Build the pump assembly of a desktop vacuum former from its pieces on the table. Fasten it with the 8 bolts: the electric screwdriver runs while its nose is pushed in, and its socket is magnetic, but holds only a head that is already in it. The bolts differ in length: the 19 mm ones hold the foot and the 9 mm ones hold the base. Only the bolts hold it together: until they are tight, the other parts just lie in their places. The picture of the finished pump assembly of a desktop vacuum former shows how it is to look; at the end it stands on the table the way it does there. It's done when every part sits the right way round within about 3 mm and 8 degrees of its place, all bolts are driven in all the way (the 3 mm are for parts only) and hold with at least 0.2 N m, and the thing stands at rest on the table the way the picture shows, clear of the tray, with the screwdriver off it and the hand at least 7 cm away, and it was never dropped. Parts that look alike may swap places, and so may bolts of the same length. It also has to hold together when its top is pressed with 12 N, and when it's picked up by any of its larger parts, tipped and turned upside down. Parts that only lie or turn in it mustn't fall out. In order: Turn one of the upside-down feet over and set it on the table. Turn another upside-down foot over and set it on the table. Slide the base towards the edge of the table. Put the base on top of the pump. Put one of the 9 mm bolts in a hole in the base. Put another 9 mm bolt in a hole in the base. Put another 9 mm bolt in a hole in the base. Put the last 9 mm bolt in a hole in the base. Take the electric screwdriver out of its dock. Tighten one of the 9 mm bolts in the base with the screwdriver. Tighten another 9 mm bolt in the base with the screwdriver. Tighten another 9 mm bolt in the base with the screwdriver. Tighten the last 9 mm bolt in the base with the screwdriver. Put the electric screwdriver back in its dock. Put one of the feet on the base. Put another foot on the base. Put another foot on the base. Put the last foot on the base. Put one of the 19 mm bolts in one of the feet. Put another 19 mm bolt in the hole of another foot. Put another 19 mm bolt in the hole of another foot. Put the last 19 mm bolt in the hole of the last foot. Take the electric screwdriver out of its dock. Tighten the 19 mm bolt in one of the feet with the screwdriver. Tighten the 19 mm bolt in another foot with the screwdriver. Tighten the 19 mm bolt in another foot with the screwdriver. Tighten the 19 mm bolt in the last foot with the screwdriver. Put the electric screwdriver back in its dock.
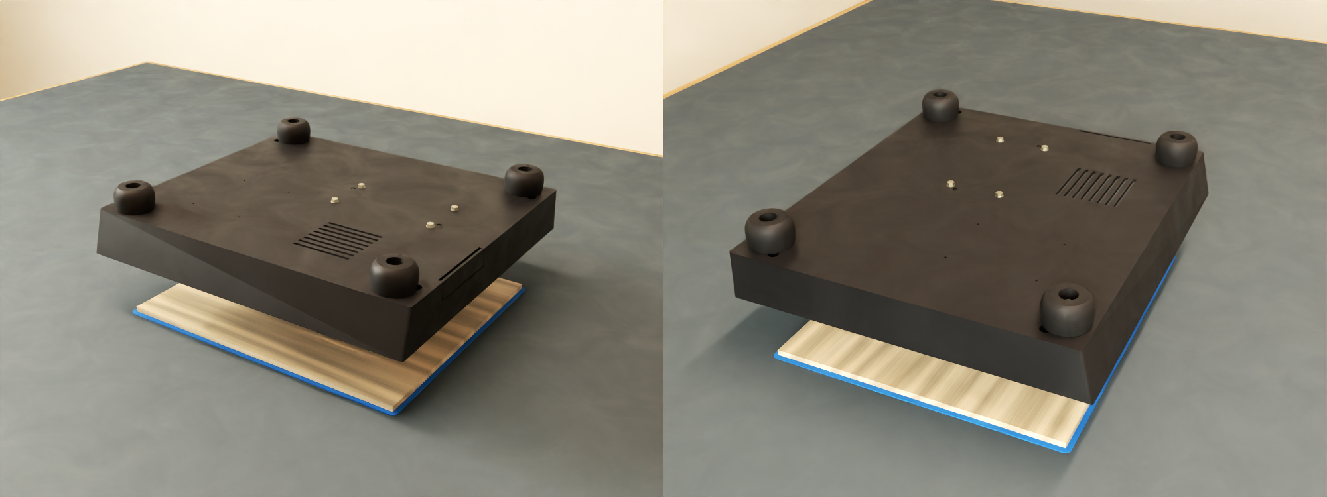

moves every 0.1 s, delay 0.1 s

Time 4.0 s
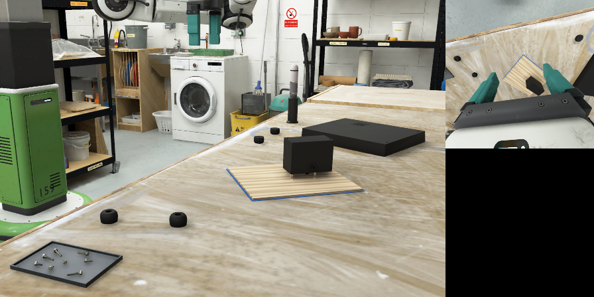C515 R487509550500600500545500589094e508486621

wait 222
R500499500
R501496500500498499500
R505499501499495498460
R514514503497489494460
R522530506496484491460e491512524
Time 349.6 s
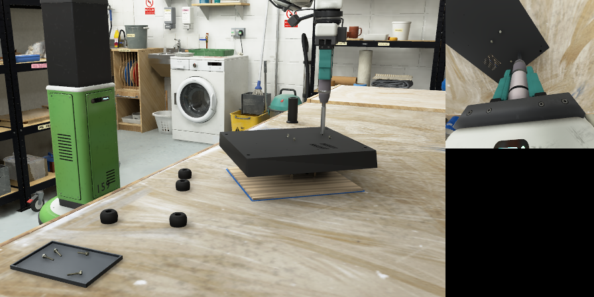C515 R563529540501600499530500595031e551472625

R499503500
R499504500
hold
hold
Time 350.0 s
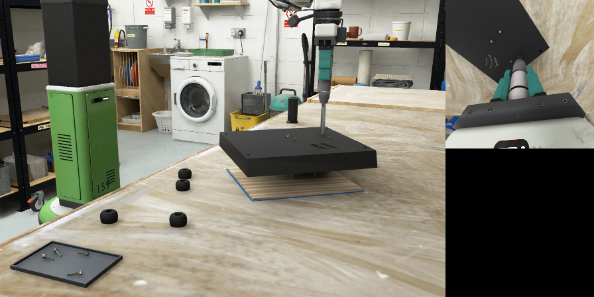C515 R563529540502600499530500595031e551472625

hold
hold
hold
hold
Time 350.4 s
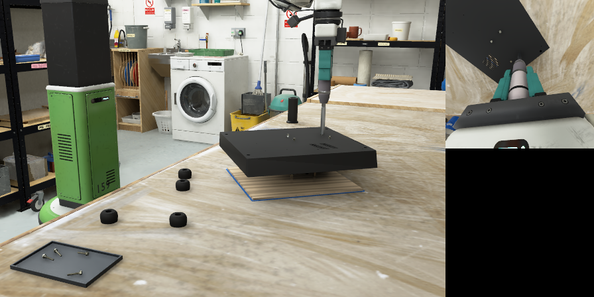C515 R563529540502600499530500595031e551472625

R500504500
hold
hold
hold
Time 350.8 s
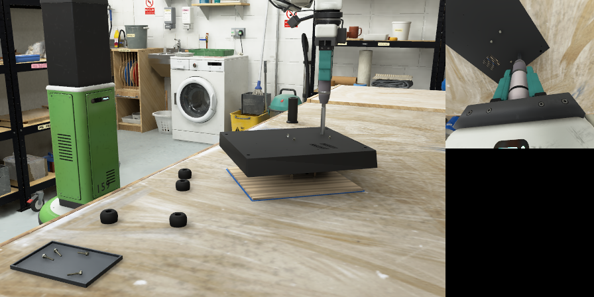C515 R563530540502600499530500595031e551472625

hold
hold
hold
hold
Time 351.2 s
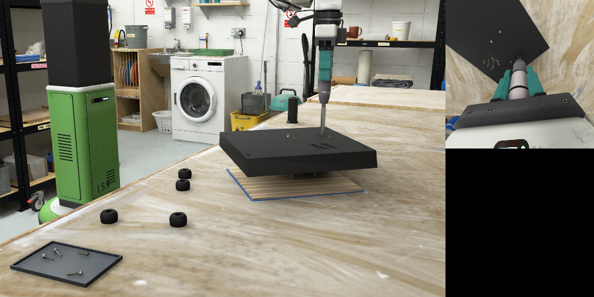C515 R563530540502600499530500595031e551472625

hold
hold
hold
hold
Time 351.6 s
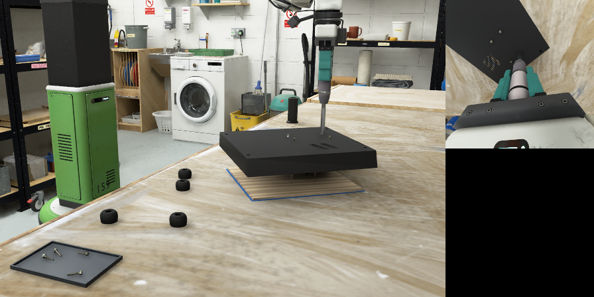C515 R563530540502600499530500595031e551472625

hold
hold
hold
hold
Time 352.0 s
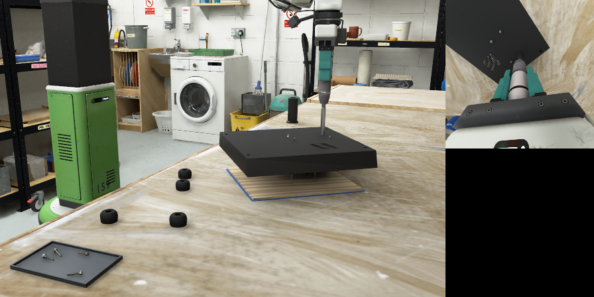C515 R563530540501600499529500596031e551472625

hold
hold
hold
hold
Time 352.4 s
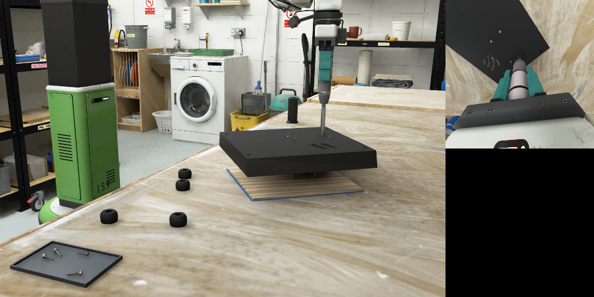C515 R563530540502600499530500596031e551472625

hold
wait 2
R500500500
R500494501
R500488497
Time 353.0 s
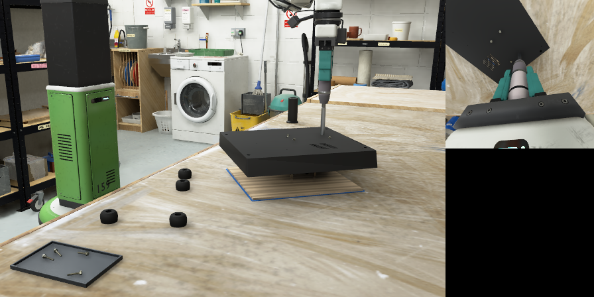C515 R563529540501600499530500596031e551472625

R502482488
R504483479
R506492473
R505500476
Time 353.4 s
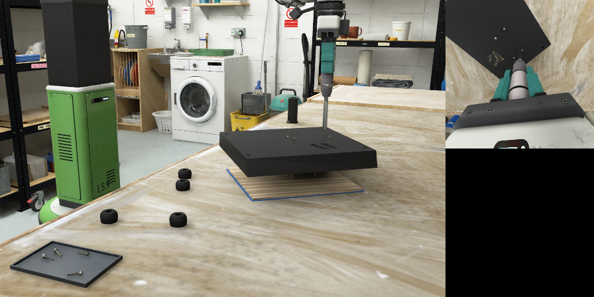C515 R564524534502600499530500596031e554468618

R502505488
R501507498
R500506502
R500505501e498507500
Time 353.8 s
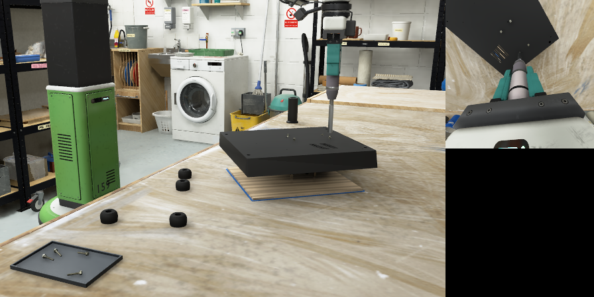C515 R565526529502600499530500595031e554469615

R500504500
R500505499
R499505500
R499505500
